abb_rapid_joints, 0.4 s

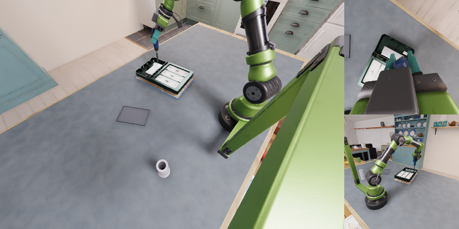R joints 17 36 10 71 5 66 -84, 581 -19 197, 37 35 -86, 72 -69 2, 34. Camera 27 448 533, 36 -41 -84, -75 -67 0
MoveAbsJ [16.9,36.5,9.8,71.1,4.6,65.6,-84.2], vmax, fine, tool0;
g_MoveTo 33.6;

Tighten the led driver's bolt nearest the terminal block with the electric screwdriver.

MoveAbsJ [16.9,37.2,9.7,70.6,4.4,65.9,-84.3], vmax, fine, tool0;
g_MoveTo 0.0;
